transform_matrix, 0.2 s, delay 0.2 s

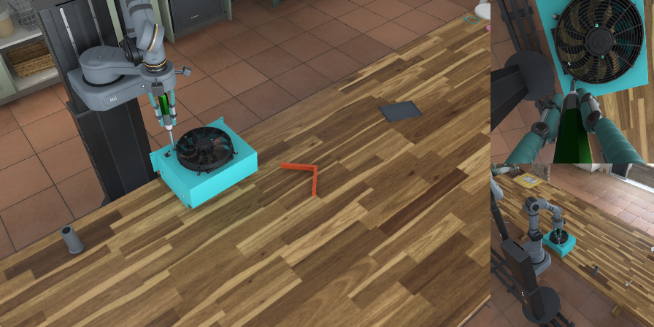R 381 65 267, 1 -1 -100, 88 48 1, 28. Base. Camera 1435 -365 1205, -57 39 -72, 60 80 -4
matrix: -0.476 0.879 0.014 0.381 0.879 0.476 -0.009 0.065 -0.015 0.008 -1.000 0.267; gripper: 0.028
base: 0.000 0.000 0.000

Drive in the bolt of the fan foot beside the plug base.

matrix: -0.476 0.879 0.010 0.381 0.879 0.476 -0.004 0.064 -0.008 0.007 -1.000 0.267; gripper: 0.001
